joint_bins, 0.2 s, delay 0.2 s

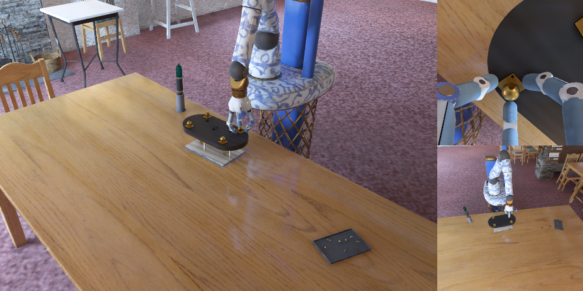R joints -33 31 -12 131 21 23 72, 354 134 120, -7 1 -100, 37 -93 -3, 34, tips 0 -25 147, 22 13 146, -22 12 146. Torso joints 596. Base. Camera 1389 1077 933, -58 -60 -54, -72 70 0

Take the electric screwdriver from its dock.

130 119 119 128 122 140 129 67 128 126 128 129 129 128 127 129 128 128 128 128 128
